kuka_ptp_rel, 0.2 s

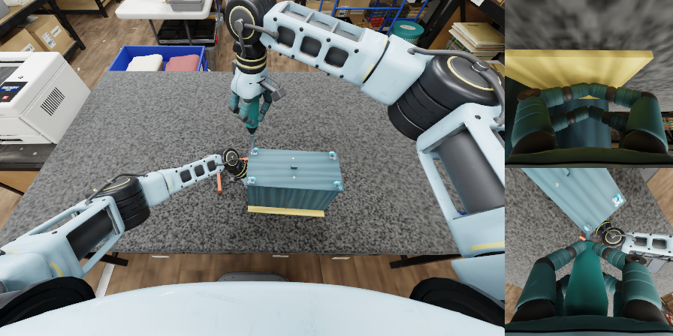R joints 92 10 -83 74 -91 97 111, 506 5 1093, 1 1 -100, -68 73 0, 6, tips 22 -10 128, 19 12 129, -19 5 127, -19 -8 128. L joints 46 12 -80 55 -82 45 16, 465 -61 773, -5 -66 -75, 100 -7 0, 0, tips 19 6 106, 19 -6 106, -19 -6 108, -19 5 108. Torso joints 773. Base. Head 0 58. Camera 120 0 1459, 53 0 -85, 0 -100 0

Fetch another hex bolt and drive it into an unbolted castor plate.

R: PTP_REL {A1 0.13, A2 0.06, A3 0.09, A4 0.12, A5 0.00, A6 0.01, A7 0.00}
R: GRIP(0.0)
